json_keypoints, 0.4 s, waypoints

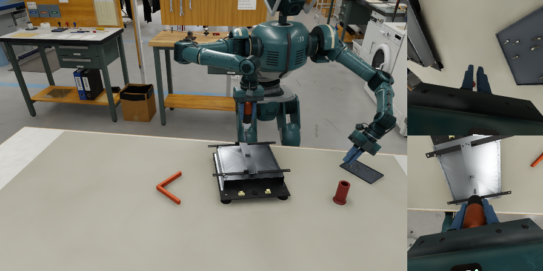R 425 -248 263, -1 1 -100, 0 -100 -1, 34. L 535 163 81, 6 -54 -84, 33 80 -50, 10. Base. Camera 1438 -528 822, -84 9 -53, 11 99 -2
{"right": {"points": [426.0, -249.3, 382.9, 425.3, -220.7, 263.2, 425.3, -275.0, 262.6]}, "left": {"points": [527.2, 228.8, 180.9, 539.7, 175.4, 73.2, 530.1, 151.6, 87.9]}, "base": [0.0, 0.0, 0.000]}

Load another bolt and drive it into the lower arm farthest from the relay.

{"right": {"points": [386.9, -331.5, 373.6, 385.7, -320.4, 253.7, 385.7, -340.4, 253.5]}, "left": {"points": [521.0, 239.7, 176.7, 541.4, 212.7, 60.6, 518.2, 194.4, 64.6]}}
